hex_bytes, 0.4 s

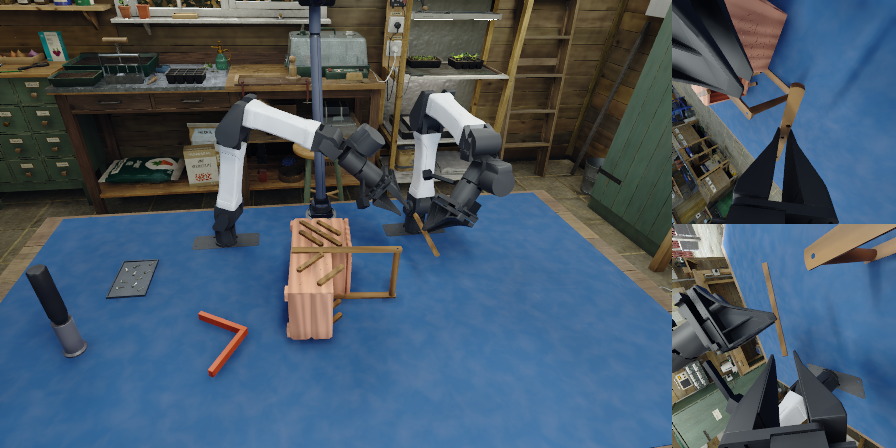R 180 534 883, 78 62 -7, -62 79 3, 24. L 243 564 844, -50 80 -33, 76 58 28, 11. Camera 744, 1 55 83, 100 -2 0

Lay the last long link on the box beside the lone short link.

7B97ED88181C7E37CDACA800800800800800800E74
